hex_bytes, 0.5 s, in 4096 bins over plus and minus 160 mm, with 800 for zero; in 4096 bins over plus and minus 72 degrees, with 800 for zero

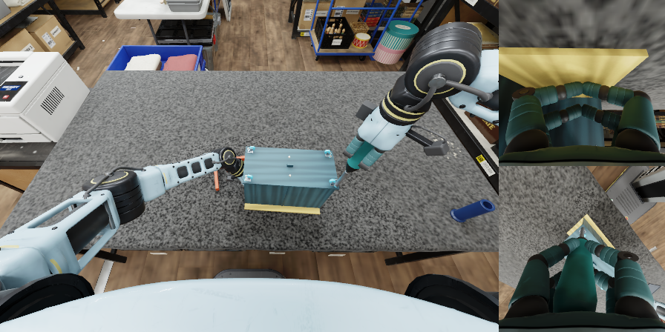R 243 363 252, 2 100 5, -71 5 -70, 6, tips 23 -10 128, 19 12 129, -19 5 127, -19 -8 128. L 60 687 345, 66 75 -4, 6 0 100, 0, tips 19 6 106, 19 -5 106, -19 -6 108, -19 6 108. Base. Head 0 58. Camera 1460, 0 85 53, 100 0 0

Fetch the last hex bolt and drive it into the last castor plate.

8087F57D5800800800FFF800800800800800800800800800800800800800800800800800800FFF800800800800800800800800800800800800800800800800800
